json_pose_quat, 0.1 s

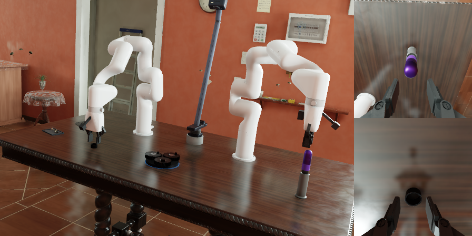R 476 -367 50, 0 0 -100, 0 -100 0, 48. L 384 683 252, 0 -1 -100, 100 3 0, 52. Camera 1949 877 649, -86 -45 -23, -48 88 9
{"right": {"position": [0.476, -0.367, 0.050], "rotation": [0.000, -1.000, 0.002, 0.002], "gripper": 0.048}, "left": {"position": [0.384, 0.683, 0.252], "rotation": [0.003, 0.698, 0.716, -0.003], "gripper": 0.052}}

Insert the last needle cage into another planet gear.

{"right": {"position": [0.476, -0.367, 0.038], "rotation": [0.000, -1.000, 0.002, 0.000]}}
